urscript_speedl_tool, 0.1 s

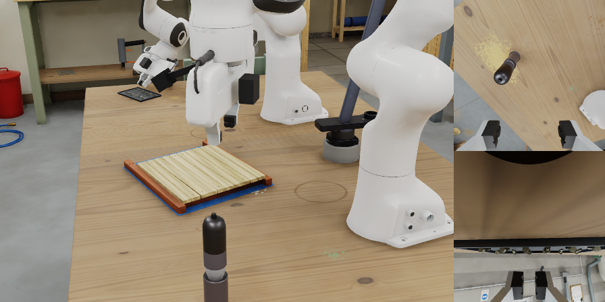R -325 585 2002, -56 68 -46, 63 0 -77, 12. L -10 296 771, 0 100 0, 31 0 95, 60. Camera 625, -1 40 92, 100 2 0

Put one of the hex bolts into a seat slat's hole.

speedl(in_tool([0.017, -0.004, 0.004, 0.00, 0.00, 0.00]), a=5) # right
rq_move(218) # right
speedl(in_tool([0.007, 0.003, 0.000, 0.00, 0.00, 0.00]), a=5) # left
rq_move(65) # left
